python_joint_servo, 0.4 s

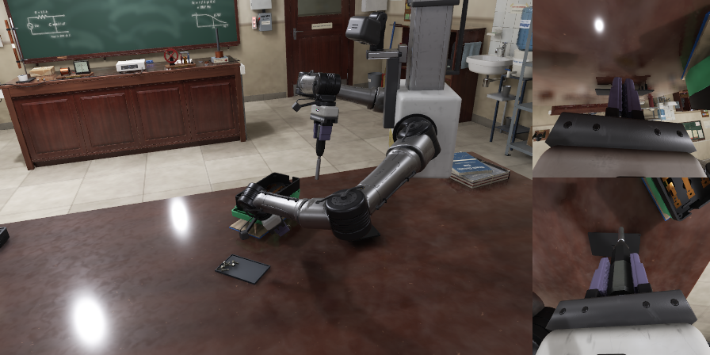R joints 101 4 -75 112 98 -93 77, 333 108 335, 10 17 -98, 56 -82 -9, 29. L joints 67 60 -79 95 112 -91 57, 448 317 85, -42 -37 -83, 45 -88 17, 4. Torso joints 259. Base. Camera 248 1432 779, 19 -89 -41, -98 -19 -6
right.servo_j([1.769, 0.064, -1.303, 1.962, 1.710, -1.622, 1.345])
right.gripper.move(0.029)
left.servo_j([1.168, 1.041, -1.373, 1.658, 1.951, -1.590, 1.000])
left.gripper.move(0.004)
torso.move(0.259)
base.move(0.000, 0.000, 0.000)

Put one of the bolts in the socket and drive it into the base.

right.servo_j([1.765, 0.003, -1.318, 1.901, 1.656, -1.590, 1.342])
right.gripper.move(0.000)
left.servo_j([1.111, 1.055, -1.351, 1.752, 2.124, -1.502, 1.266])
left.gripper.move(0.006)
